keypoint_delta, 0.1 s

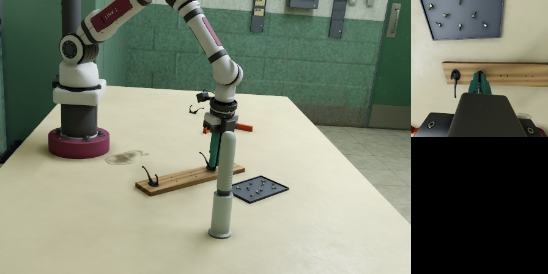R 59 451 1202, -5 99 13, -82 4 -57, 4. Camera 1252, 2 31 95, 100 -8 0

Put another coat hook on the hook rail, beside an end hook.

R500501500497501497504500502
